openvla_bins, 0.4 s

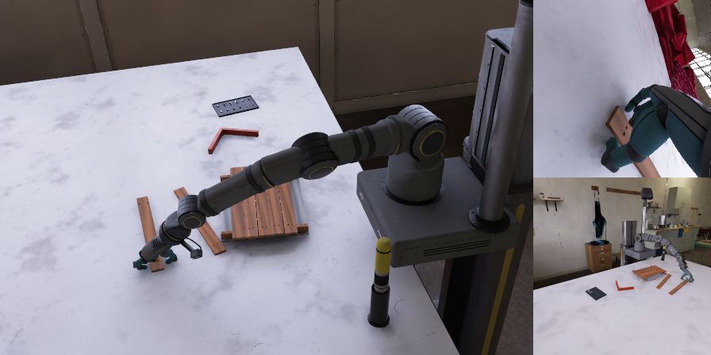R -276 223 1486, -3 59 81, -96 22 -19, 29, tips 13 10 91, 13 69 91, 6 36 62. Base. Camera 1802, -6 -80 -59

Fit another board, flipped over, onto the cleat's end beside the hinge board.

128 127 128 128 128 128 30 129 138 128 129 117 129 128 128 128 128 128 128
